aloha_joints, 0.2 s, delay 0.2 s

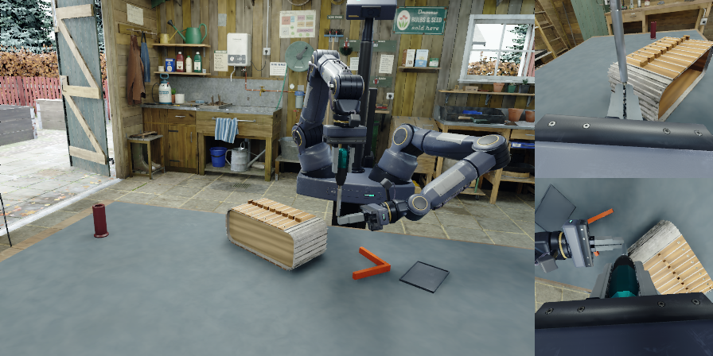R joints -38 46 -29 65 1 77 -5, 554 -51 306, 3 1 -100, 36 -93 0, 31. L joints 33 75 44 93 47 25 27, 553 -38 149, 28 -94 -19, -95 -24 -21, 2. Torso joints 531. Base. Camera 1608 -47 567, -94 -20 -28, -21 98 3
[0.575, 1.311, 0.770, 1.619, 0.817, 0.428, 0.473, 0.02, -0.668, 0.804, -0.500, 1.140, 0.020, 1.336, -0.081, 0.28, 0.531, 0.000, 0.000, 0.000]

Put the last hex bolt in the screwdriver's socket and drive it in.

[0.564, 1.301, 0.765, 1.613, 0.822, 0.437, 0.493, 0.00, -0.669, 0.804, -0.500, 1.140, 0.020, 1.336, -0.080, 0.00, 0.531, 0.000, 0.000, 0.000]
